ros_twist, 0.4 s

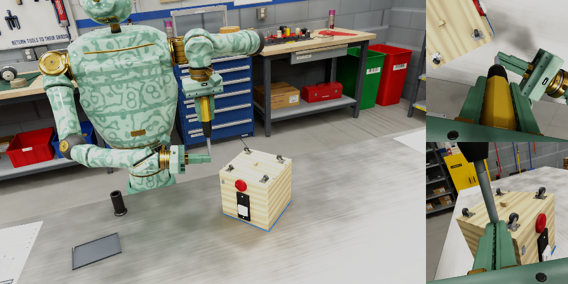R 461 211 220, 17 98 -11, 99 -17 0, 2. L 464 222 370, -1 0 -100, 1 -100 0, 28. Base. Camera 1318 51 730, -87 19 -46, 26 96 -9

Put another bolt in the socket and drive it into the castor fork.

right_twist: {linear: {x: 0.000, y: 0.000, z: 0.000}, angular: {x: 0.00, y: 0.00, z: 0.00}}
right_gripper: {position: 0.000}
left_twist: {linear: {x: 0.003, y: 0.003, z: 0.006}, angular: {x: 0.00, y: 0.00, z: 0.00}}
left_gripper: {position: 0.000}
cmd_vel: {linear: {x: 0.000, y: 0.000}, angular: {z: 0.000}}
